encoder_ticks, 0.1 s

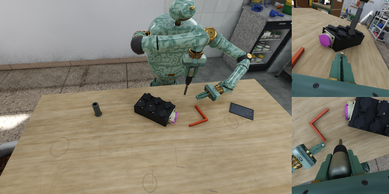R joints 124 12 -85 90 -115 122 48, 481 -1 281, 4 -1 -100, -17 -99 0, 34. L joints 65 59 -76 109 157 -35 101, 487 94 99, 14 -96 -23, -99 -16 5, 3. Torso joints 211. Base. Camera 1116 -328 797, -69 8 -72, 12 99 1
3459,2180,1081,3072,742,3440,2591,34,2793,2714,1187,3290,3839,1648,3202,3,211,0,0,2048

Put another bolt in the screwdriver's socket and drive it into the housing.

3457,2164,1082,3061,741,3437,2597,24,2692,2633,1284,3266,3829,1628,3157,4,212,0,0,2048
